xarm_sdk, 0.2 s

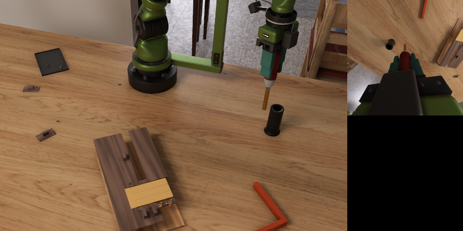R 200 392 265, 9 2 -100, 86 -51 7, 31. Camera 1050 395 856, -70 -21 -68, -29 96 1
arm.set_servo_cartesian([199.8, 391.6, 265.0, 176.2, -3.9, 59.8])
arm.set_gripper_position(282)

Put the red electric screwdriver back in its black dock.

arm.set_servo_cartesian([160.5, 415.4, 272.2, 178.7, -1.7, 59.7])
arm.set_gripper_position(2)
